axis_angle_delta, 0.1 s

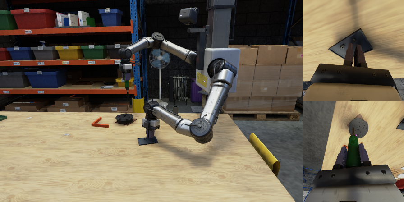R 608 -109 320, 0 0 -100, -50 87 0, 30. L 465 235 32, 9 11 -99, -79 62 0, 8. Base. Camera 512 1269 583, -6 -95 -31, -100 7 -3

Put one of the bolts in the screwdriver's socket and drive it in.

right position: 0.0 0.0 0.1; gripper: 0.0
left position: 0.1 -0.1 -0.2; gripper: 0.9
base: 0.0 0.0 0.0
